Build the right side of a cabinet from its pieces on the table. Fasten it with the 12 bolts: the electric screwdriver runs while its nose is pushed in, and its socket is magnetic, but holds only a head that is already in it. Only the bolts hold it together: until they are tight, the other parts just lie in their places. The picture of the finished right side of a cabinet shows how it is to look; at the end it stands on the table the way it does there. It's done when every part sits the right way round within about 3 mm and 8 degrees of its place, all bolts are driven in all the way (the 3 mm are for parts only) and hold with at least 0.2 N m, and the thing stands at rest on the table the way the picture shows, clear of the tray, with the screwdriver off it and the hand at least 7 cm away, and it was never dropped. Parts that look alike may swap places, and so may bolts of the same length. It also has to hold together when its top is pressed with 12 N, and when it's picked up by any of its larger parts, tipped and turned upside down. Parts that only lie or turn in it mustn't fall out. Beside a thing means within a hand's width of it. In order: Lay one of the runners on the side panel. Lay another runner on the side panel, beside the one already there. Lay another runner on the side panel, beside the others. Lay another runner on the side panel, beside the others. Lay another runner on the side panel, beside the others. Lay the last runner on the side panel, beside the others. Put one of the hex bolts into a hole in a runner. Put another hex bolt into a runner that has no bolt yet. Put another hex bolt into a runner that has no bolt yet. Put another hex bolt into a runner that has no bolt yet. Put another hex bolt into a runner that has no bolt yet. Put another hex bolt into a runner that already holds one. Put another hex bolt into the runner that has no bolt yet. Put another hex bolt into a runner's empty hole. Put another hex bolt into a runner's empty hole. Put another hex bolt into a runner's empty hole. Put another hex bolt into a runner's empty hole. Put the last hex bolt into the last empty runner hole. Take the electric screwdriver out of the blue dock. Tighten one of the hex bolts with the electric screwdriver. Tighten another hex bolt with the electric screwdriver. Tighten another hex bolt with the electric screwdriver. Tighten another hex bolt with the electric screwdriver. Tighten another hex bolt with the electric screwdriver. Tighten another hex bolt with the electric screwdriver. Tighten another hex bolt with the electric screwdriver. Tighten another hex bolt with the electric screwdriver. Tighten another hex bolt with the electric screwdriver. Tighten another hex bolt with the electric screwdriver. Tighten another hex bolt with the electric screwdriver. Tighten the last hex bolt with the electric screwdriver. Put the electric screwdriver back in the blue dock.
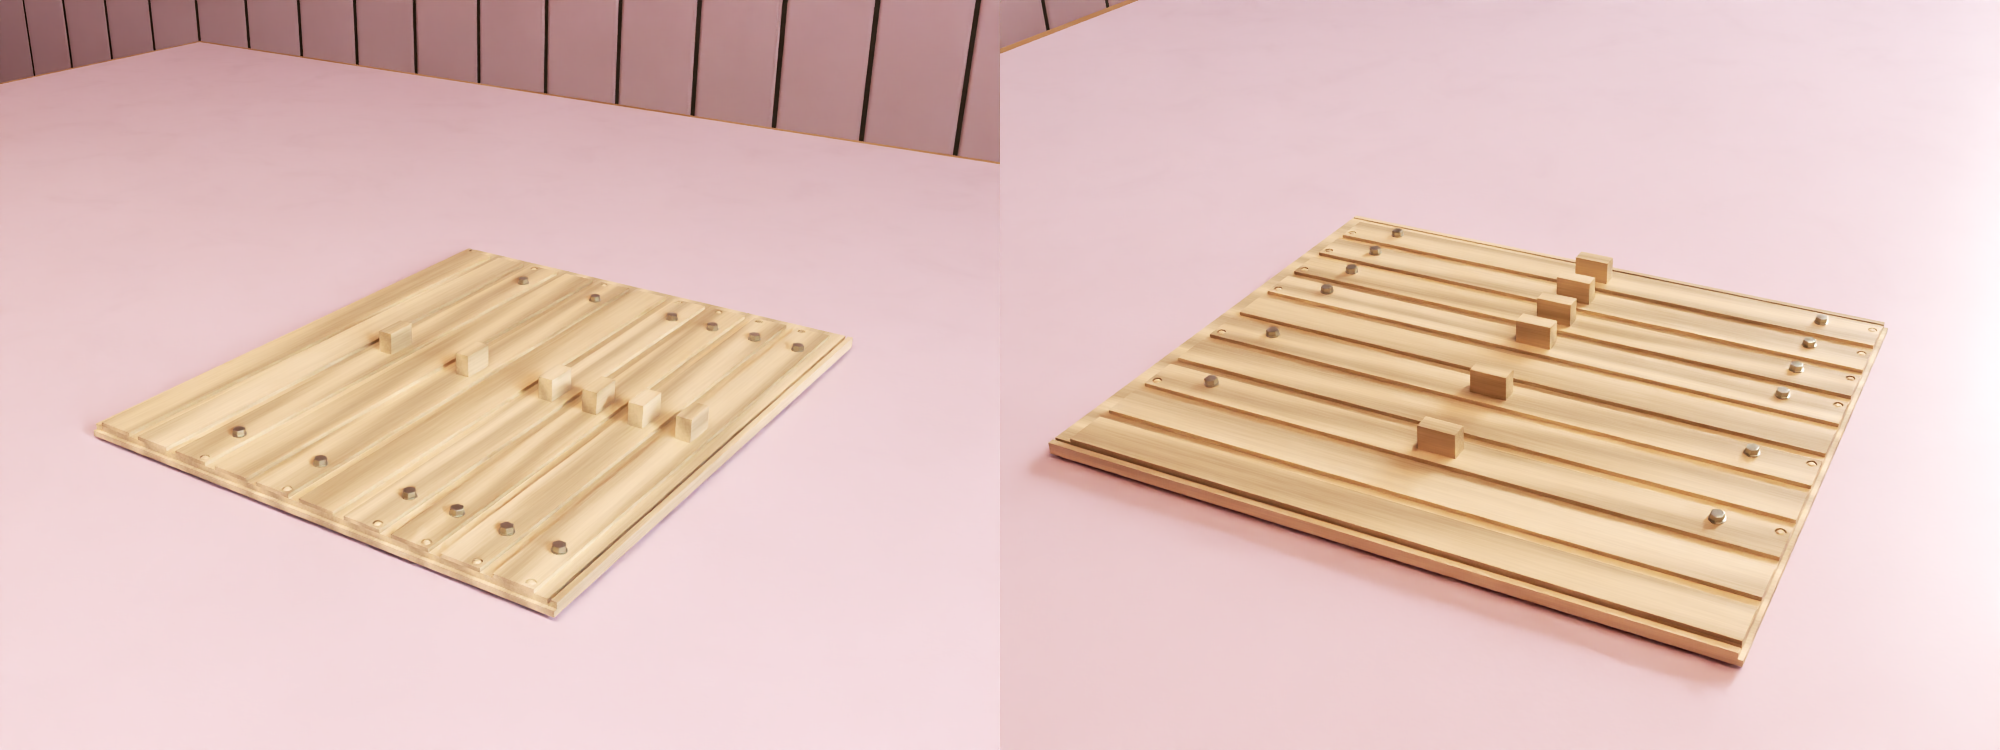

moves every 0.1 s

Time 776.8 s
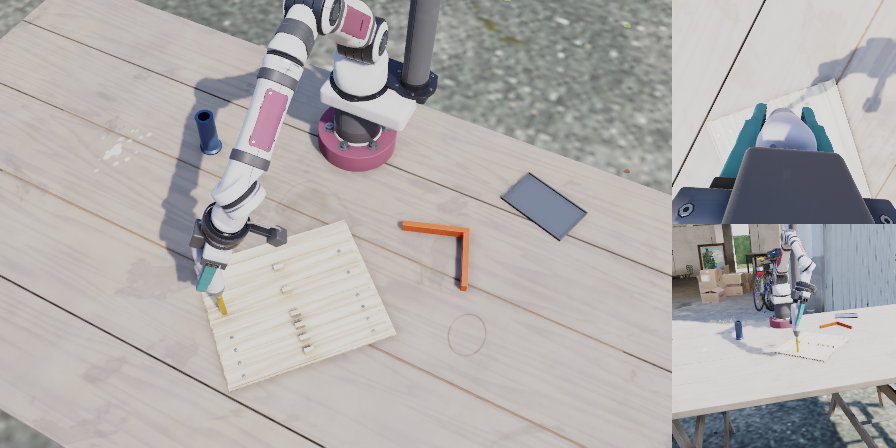C557 R448736380467594503508500600036

R500503500
hold
hold
R500504500
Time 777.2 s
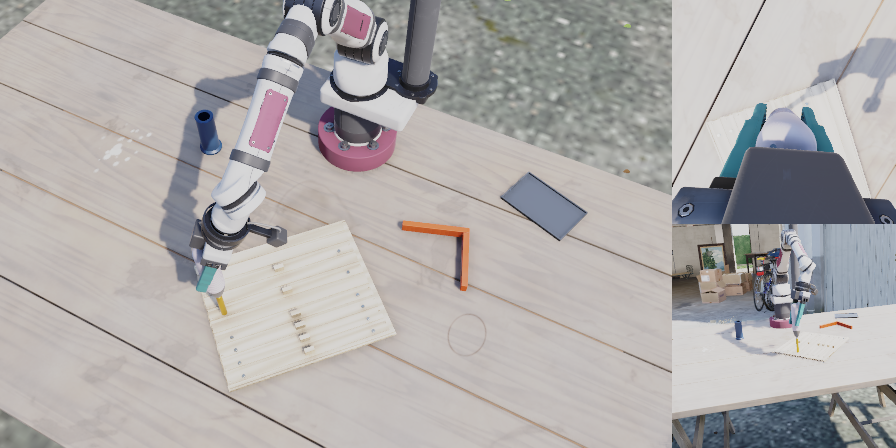C557 R448736380467594503508500600036

hold
hold
hold
hold
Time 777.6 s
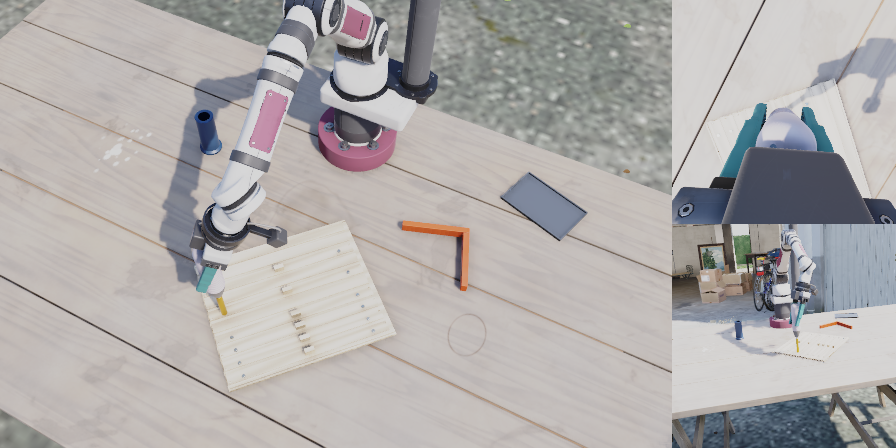C557 R448736380467594503508500600036

hold
hold
hold
hold
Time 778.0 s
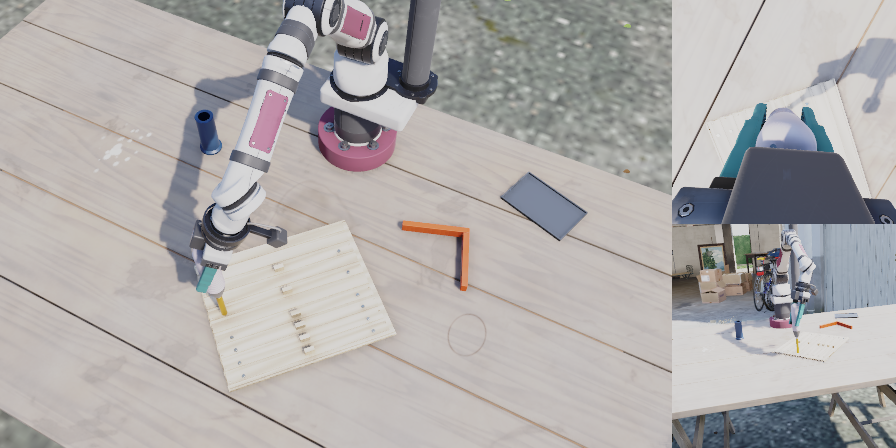C557 R448736380467594503508500600036

R500504500
hold
hold
hold
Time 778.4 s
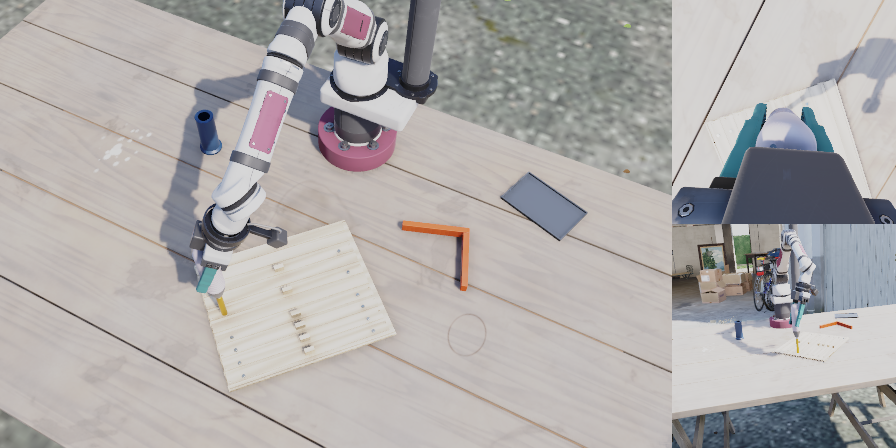C557 R448736380467594503508500600036

hold
hold
hold
hold
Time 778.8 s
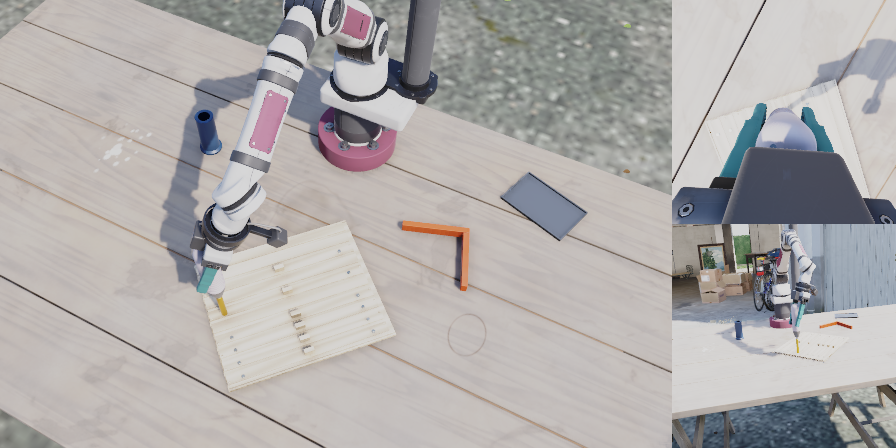C557 R448736379467594503507500600036

hold
hold
hold
hold
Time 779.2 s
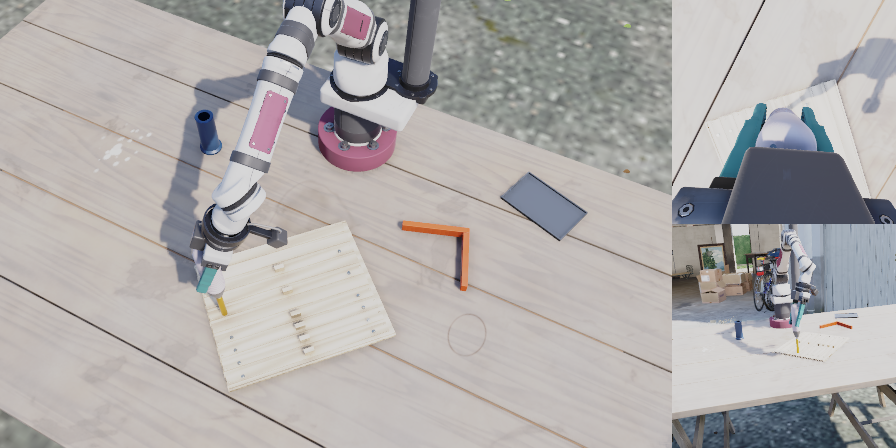C557 R448736380467594503508500600036

hold
hold
hold
hold
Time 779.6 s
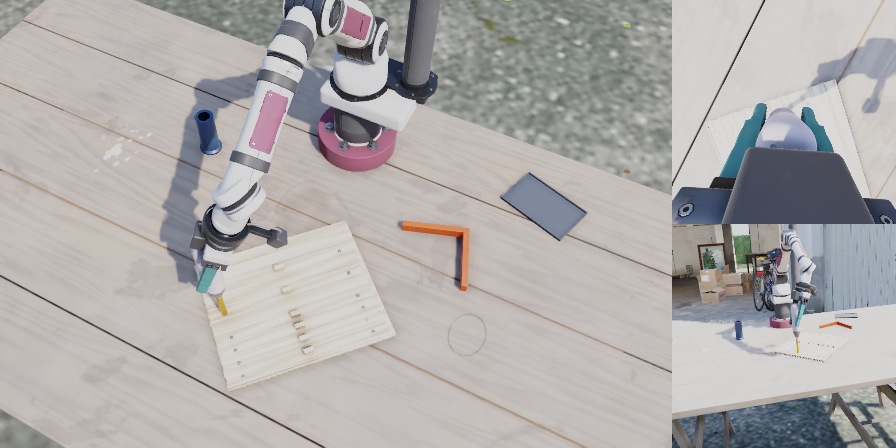C557 R448736380467594503508500600036

hold
hold
hold
hold
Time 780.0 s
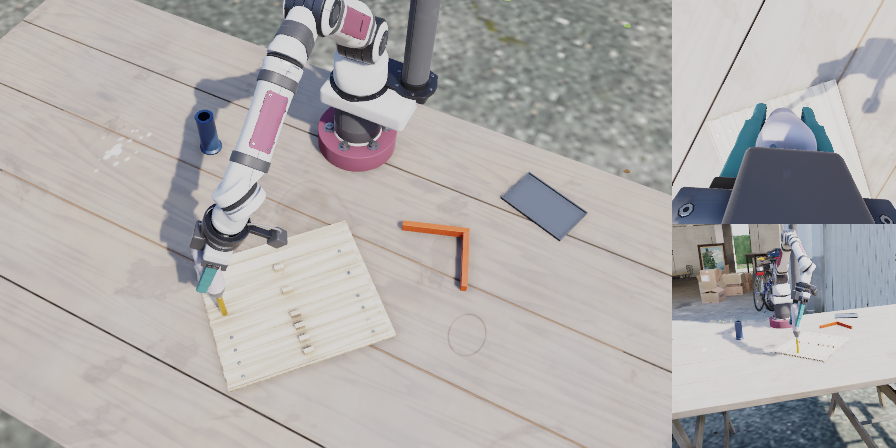C557 R448736380467594503508500600036

hold
hold
hold
hold
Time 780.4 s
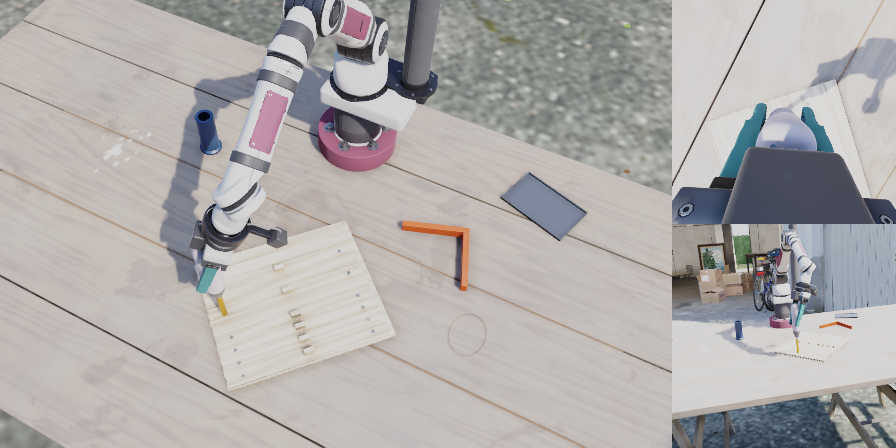C557 R448736380467594503508500600036

hold
hold
hold
hold
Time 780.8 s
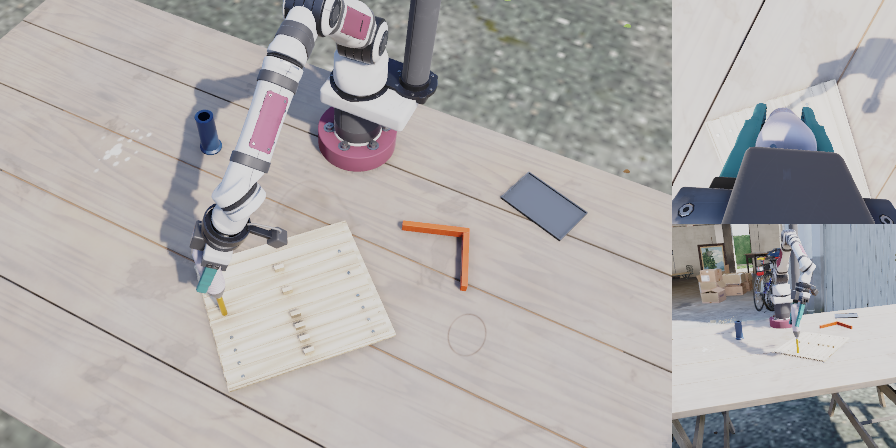C557 R448736380467594503508500600036

hold
hold
hold
hold
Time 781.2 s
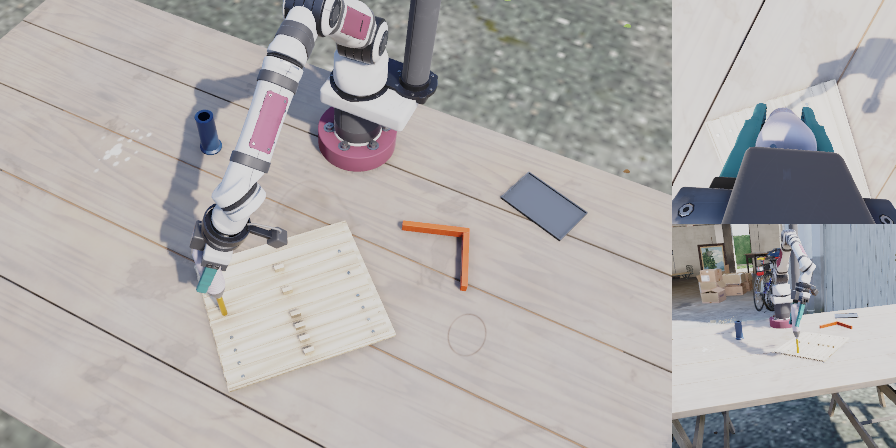C557 R448736380467594503508500600036

hold
hold
hold
hold
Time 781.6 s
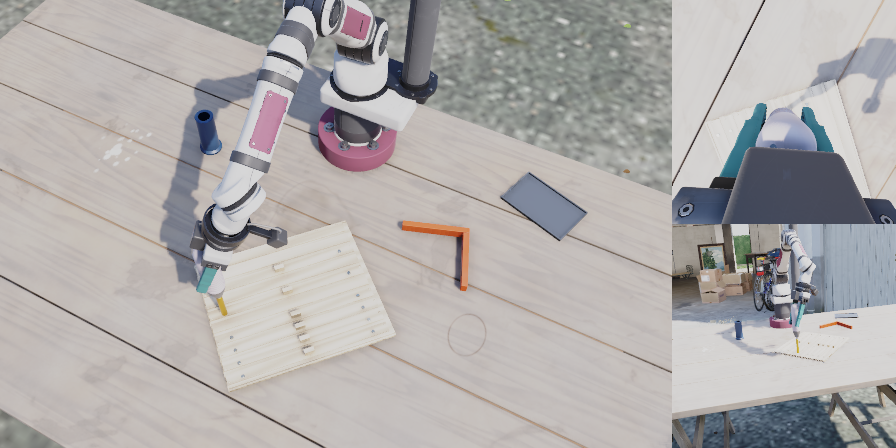C557 R448736380467594503508500600036

hold
hold
hold
hold
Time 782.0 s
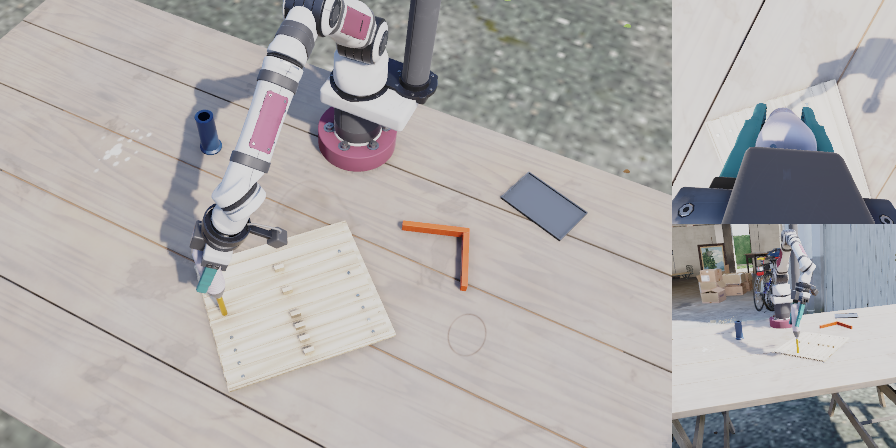C557 R448736380467594503508500600036

hold
hold
hold
hold
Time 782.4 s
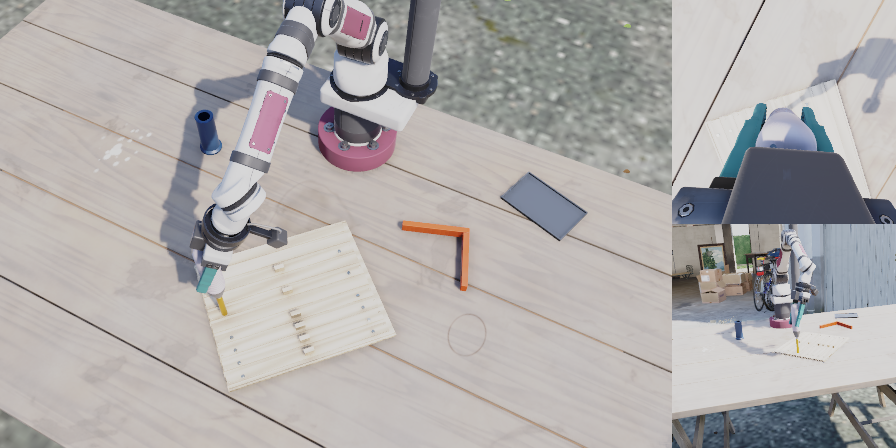C557 R448736380467594503508500600036

hold
hold
hold
hold
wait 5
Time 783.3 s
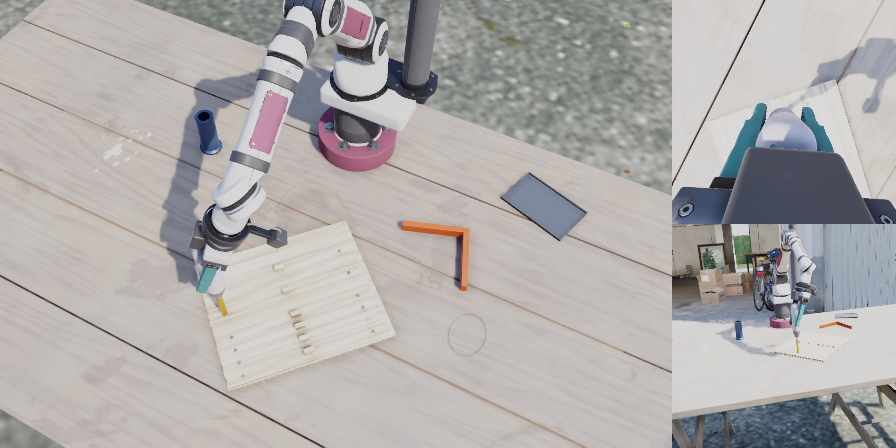C557 R448736380467594503508500600036

hold
hold
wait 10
R502502500500500501500
R506498500500500504500
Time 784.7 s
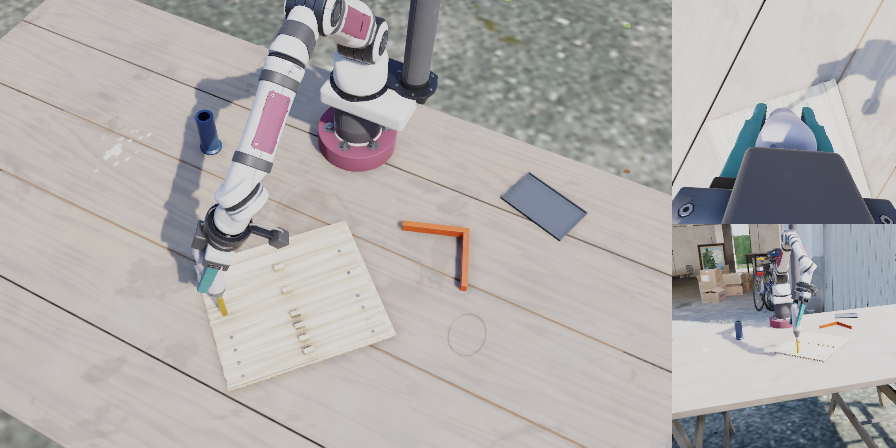C557 R449736380465594503508500600036

R510496499501500507500
R512498499501500508500
R513499499501500509500
R514500499500500509500
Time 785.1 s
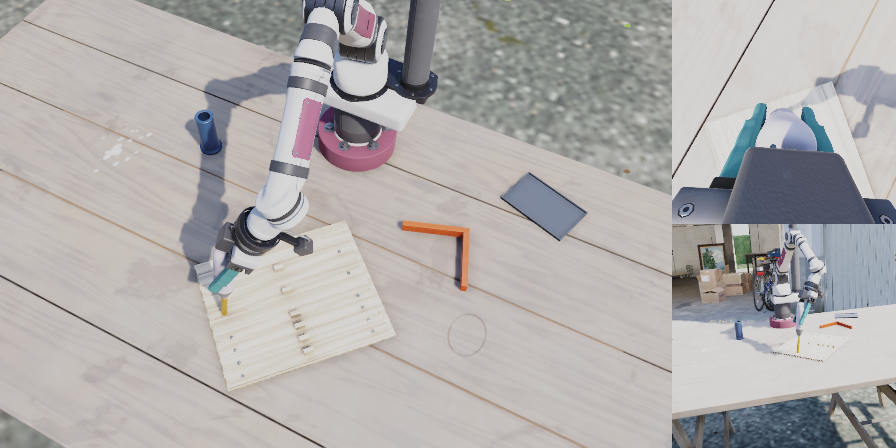C557 R454735379450586504508500600036

R515501499500500509500
R516502498501500509500
R516503498501500508500
R514503499500500507500
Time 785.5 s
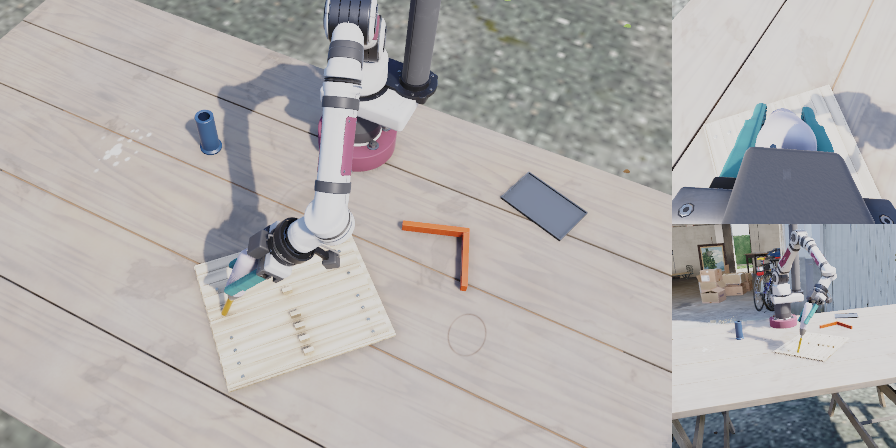C557 R460736378435575506509500600036

R513504500500500506500
R511504500500500506500
R508503500500500504500
R505499500
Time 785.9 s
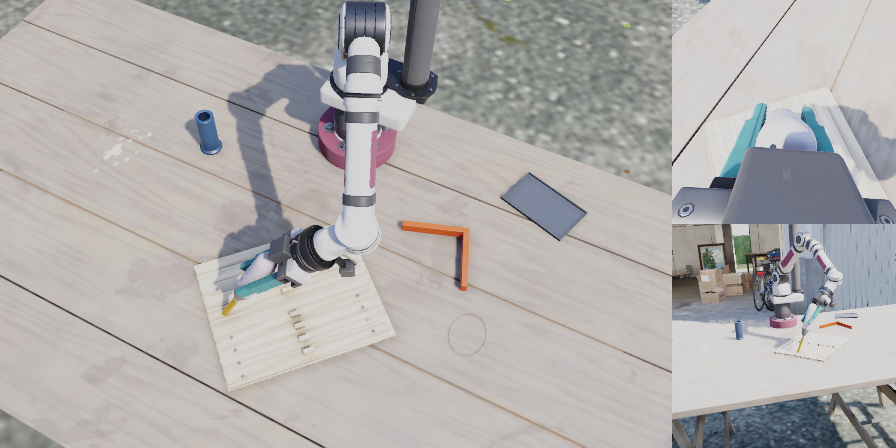C557 R464737378427568506508500600036

R501495502500501497500
R492490506499501494500
R483487511499500489500
R473485518499500483500
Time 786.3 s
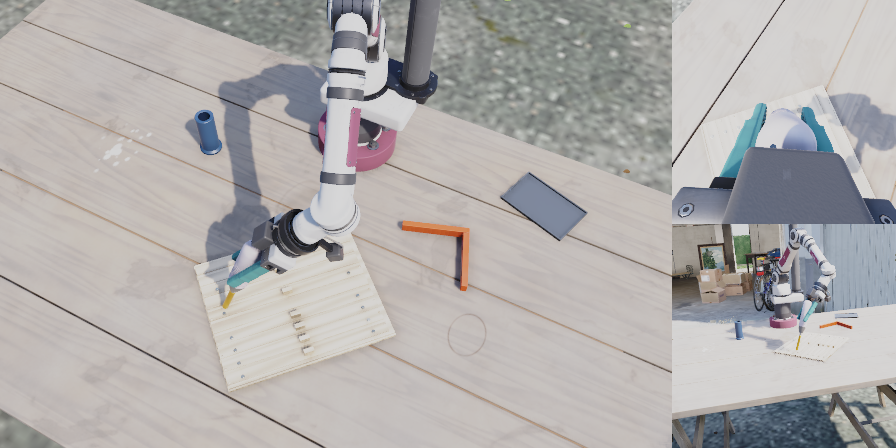C557 R459733382438578505509500600035

R466485523498501480500
R465488524498500480500
R470492521499500483500
R480496512499500489500
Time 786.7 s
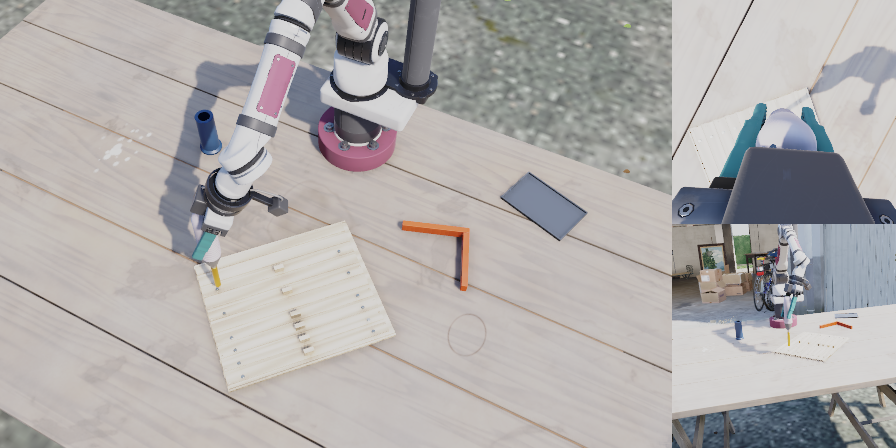C557 R445729392463593503510500600036

R489499505499500494500
hold
hold
hold
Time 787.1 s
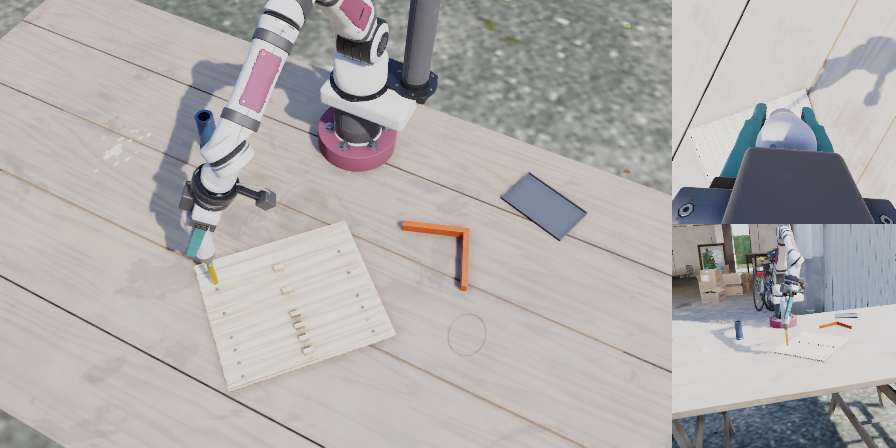C557 R443729392466594503509500600036

R500499500
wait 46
R500502499
R500506497
R500507498
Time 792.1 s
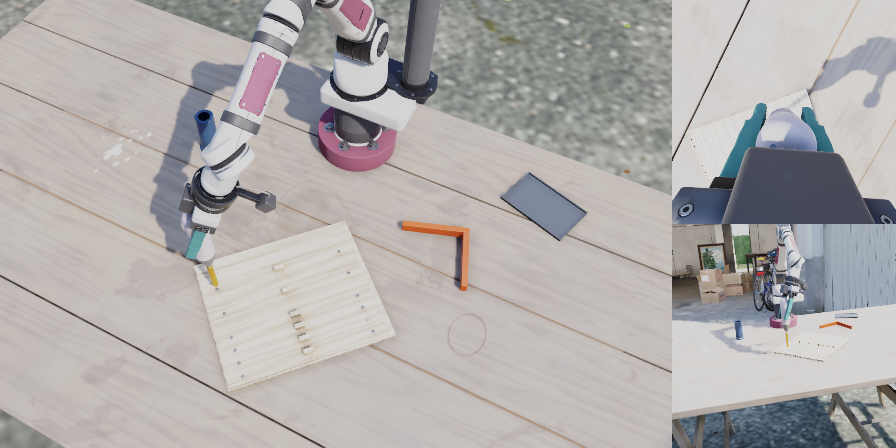C557 R443730392466594503510500600036

R501506500
R500504501
R500503500
R500502500
